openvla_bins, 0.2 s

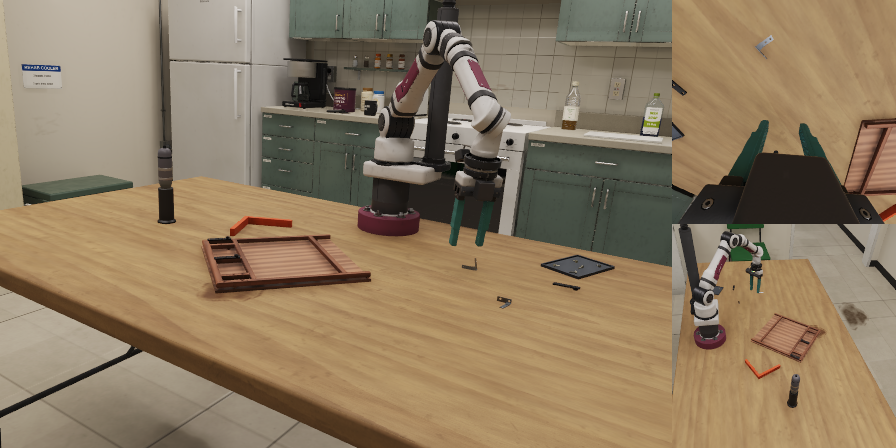R 264 31 1114, -9 92 38, -98 -2 -18, 45. Camera 406, 5 -96 -26

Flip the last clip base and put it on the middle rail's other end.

163 131 128 126 104 120 142
